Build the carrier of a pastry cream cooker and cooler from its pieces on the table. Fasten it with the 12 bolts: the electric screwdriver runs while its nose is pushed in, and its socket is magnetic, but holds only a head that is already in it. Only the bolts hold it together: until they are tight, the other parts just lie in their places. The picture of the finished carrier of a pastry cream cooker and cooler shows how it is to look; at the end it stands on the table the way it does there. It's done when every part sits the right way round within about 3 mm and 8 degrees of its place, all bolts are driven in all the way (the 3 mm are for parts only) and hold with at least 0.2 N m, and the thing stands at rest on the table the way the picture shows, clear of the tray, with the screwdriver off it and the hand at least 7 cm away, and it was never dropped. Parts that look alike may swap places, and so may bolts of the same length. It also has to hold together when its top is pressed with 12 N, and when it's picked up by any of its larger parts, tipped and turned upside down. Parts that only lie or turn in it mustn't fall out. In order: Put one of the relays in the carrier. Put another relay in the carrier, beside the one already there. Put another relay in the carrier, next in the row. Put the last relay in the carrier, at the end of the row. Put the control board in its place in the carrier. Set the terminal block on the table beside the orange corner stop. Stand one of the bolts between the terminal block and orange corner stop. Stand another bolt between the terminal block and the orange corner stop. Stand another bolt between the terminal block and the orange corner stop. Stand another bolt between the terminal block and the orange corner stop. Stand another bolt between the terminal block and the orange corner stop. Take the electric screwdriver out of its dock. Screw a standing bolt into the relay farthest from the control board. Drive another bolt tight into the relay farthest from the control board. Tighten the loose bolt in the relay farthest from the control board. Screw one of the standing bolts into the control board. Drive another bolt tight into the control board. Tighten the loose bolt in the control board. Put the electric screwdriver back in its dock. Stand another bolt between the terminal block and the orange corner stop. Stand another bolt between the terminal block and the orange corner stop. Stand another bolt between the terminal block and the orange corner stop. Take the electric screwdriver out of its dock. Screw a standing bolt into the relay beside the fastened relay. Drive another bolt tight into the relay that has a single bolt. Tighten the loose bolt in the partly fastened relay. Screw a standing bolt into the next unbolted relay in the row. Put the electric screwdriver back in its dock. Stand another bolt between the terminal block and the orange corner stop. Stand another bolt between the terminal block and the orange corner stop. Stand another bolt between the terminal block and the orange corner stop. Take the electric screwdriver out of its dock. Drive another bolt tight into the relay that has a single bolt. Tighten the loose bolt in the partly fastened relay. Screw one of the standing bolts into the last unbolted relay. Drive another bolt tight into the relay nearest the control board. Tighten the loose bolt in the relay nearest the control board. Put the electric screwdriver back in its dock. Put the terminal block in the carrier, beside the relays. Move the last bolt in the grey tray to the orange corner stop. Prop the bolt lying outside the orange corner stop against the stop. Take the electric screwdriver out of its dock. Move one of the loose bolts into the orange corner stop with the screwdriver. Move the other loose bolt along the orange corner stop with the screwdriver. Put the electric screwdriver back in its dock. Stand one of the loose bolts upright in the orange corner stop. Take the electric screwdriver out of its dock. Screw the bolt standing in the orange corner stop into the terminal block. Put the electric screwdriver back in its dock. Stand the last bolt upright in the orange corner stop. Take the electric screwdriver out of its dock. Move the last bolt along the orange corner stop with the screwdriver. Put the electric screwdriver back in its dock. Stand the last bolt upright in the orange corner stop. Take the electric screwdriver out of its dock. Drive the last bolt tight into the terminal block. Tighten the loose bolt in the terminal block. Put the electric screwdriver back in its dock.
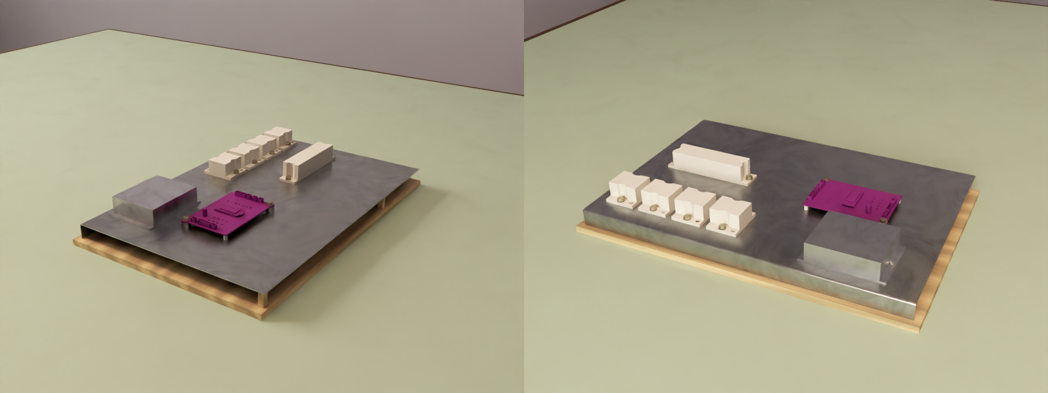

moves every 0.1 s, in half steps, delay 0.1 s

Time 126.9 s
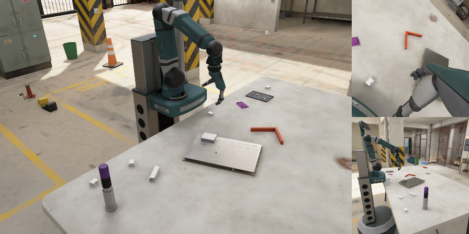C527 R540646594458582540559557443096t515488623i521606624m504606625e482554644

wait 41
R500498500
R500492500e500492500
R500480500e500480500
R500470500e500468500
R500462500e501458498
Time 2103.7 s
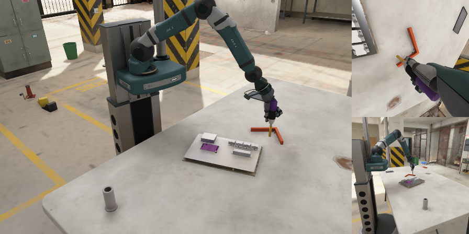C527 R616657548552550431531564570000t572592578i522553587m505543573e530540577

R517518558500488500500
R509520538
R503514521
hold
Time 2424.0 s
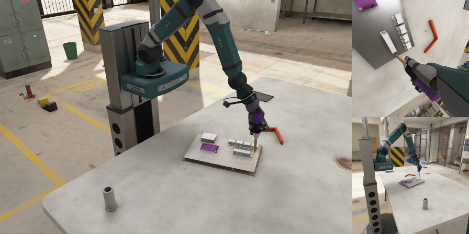C527 R586652506527552419552563557000t573591579i522552586m505544573e523528553

hold
R501500504
hold
hold
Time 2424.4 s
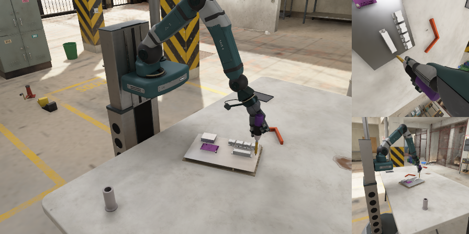C527 R586654506527552419552563557000t573591579i522552586m505544573e524528552

R501498502
hold
hold
hold
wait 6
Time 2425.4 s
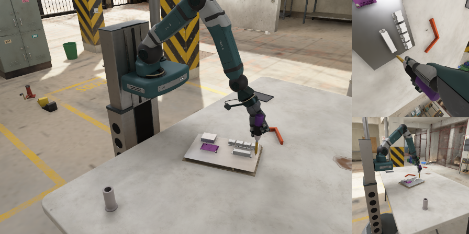C527 R586654506527552419552563557000t573591579i522552586m505544573e524528552

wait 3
R501502502
R499508503
R499508503
R499506504503500501500
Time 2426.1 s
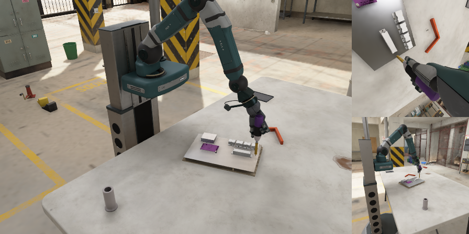C527 R586655506527552419552563557000t573591579i522552586m505544573e524529552

R501506504
R501506502
hold
hold
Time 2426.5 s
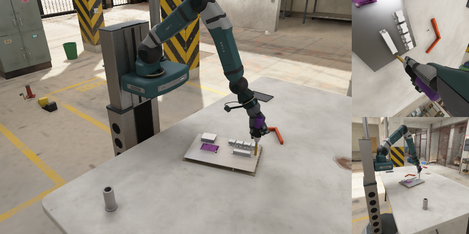C527 R586656506527552419552563558000t573591579i522552586m505544573e525530552

hold
hold
hold
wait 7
R501500502
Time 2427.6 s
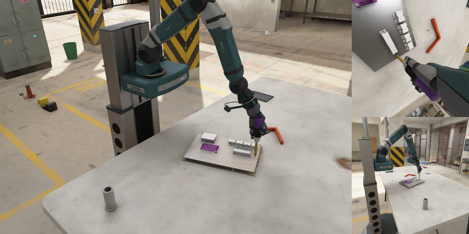C527 R586656506527552419552563558000t573591579i522552586m505544573e525530552

R501502502
hold
hold
hold
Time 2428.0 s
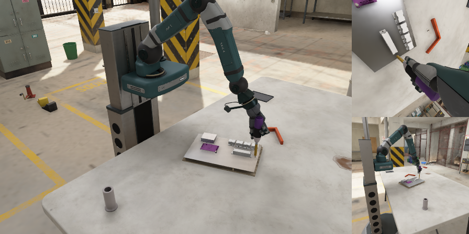C527 R586657506527552419552563558000t573591579i522552586m505544573e525530551

hold
hold
hold
hold
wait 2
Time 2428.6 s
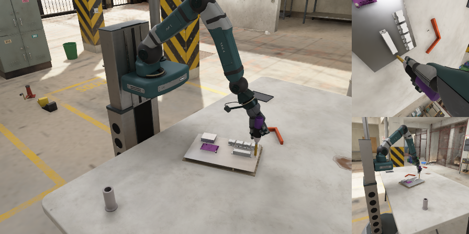C527 R586657506527552419552563558000t573591579i522552586m505544573e525530551

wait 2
R499494503
R499482503
R496472501
R485476505502502499500
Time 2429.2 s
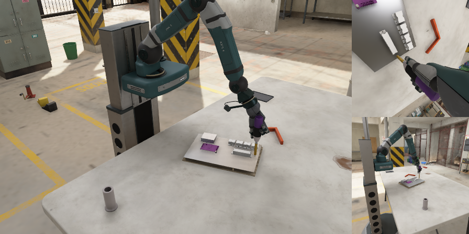C527 R586654506527552419552563558000t573591579i522552586m505544573e523528552

R480488509
R486506507
R495514504
hold
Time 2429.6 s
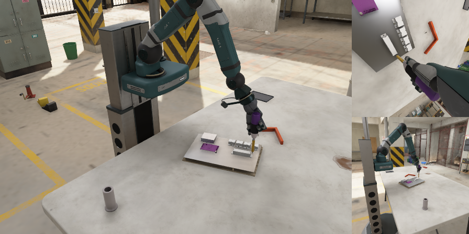C527 R583653508526552419553563557000t573592579i522552586m505544573e523527553

hold
hold
hold
R501500502
